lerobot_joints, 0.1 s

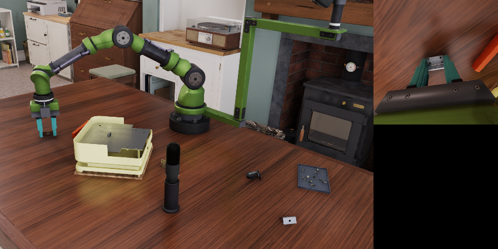R joints 33 55 1 65 -21 70 -113, 467 -294 780, 0 -1 -100, -89 46 0, 36. Camera 1057 870 1362, -70 -59 -40, -66 75 5
{"j1.pos": 32.8, "j2.pos": 55.2, "j3.pos": 1.4, "j4.pos": 65.1, "j5.pos": -21.0, "j6.pos": 70.1, "j7.pos": -112.7, "grip.pos": 38}

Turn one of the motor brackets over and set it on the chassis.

{"j1.pos": 31.9, "j2.pos": 50.8, "j3.pos": 1.0, "j4.pos": 66.7, "j5.pos": -21.8, "j6.pos": 73.5, "j7.pos": -112.3, "grip.pos": 28}
